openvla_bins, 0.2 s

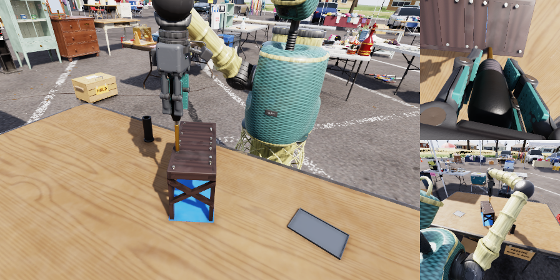R -86 -90 573, -5 85 53, -22 51 -83, 33. Base. Camera 564, 5 -85 -53

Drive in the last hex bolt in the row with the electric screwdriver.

128 125 118 128 128 128 53 128 128 128
